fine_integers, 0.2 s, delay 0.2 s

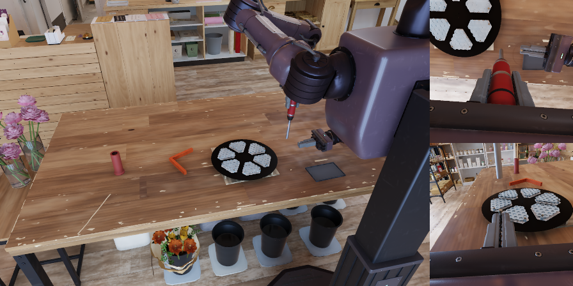R 451 -13 882, 0 99 -13, 100 0 0, 2. L 454 58 1088, 0 1 -100, 0 -100 -1, 29. Base. Camera -520 563 1644, 80 -16 -58, -20 -98 -1
45075,-1325,88223,-13055,-13012,-11479,167,45406,5760,108752,-31352,4,-1,2920,0,0,0

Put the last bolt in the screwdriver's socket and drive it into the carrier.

45081,-1473,88215,-13048,-13006,-11482,47,45247,-262,108391,-31362,5,-11,30,-1,-1,0
